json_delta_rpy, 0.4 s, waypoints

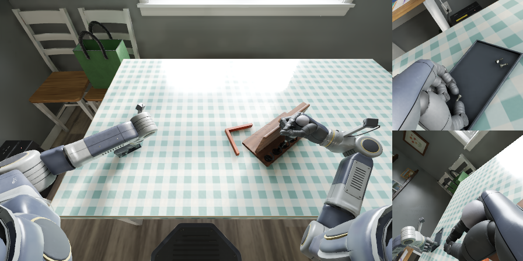R 434 -273 186, -16 99 -1, 99 16 1, 0, tips 16 21 124, 21 26 114, 6 40 74, -10 38 74, -22 37 72. L 466 284 -1, 17 3 -98, 9 -100 -2, 4, tips 18 -33 106, 19 -61 107, 6 -43 74, -10 -40 66, -22 -39 59. Base. Head 0 53. Camera 108 -1 597, 60 0 -80, 0 -100 0

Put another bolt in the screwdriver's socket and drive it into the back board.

{"right": {"position": {"x": -0.2, "y": -0.1, "z": 0.3}, "rotation": {"roll": -0.4, "pitch": 0.2, "yaw": -0.1}, "thumb": {"thumb_x": 8.4, "thumb_y": 27.2, "thumb_z": -8.0}, "index": {"index_x": 2.9, "index_y": -14.6, "index_z": -13.7}, "middle": {"middle_x": 0.1, "middle_y": 0.4, "middle_z": -4.6}, "ring": {"ring_x": -0.2, "ring_y": 2.2, "ring_z": -7.2}, "little": {"little_x": 0.9, "little_y": 2.6, "little_z": -12.7}}, "left": {"position": {"x": 0.0, "y": 0.1, "z": 0.0}, "thumb": {"thumb_x": 0.1, "thumb_y": 0.1, "thumb_z": 0.0}, "index": {"index_x": 0.0, "index_y": 0.1, "index_z": 0.0}, "middle": {"middle_x": -0.1, "middle_y": -0.1, "middle_z": 0.2}, "ring": {"ring_x": 0.0, "ring_y": 0.0, "ring_z": 0.1}, "little": {"little_x": 0.1, "little_y": -0.1, "little_z": 0.0}}}
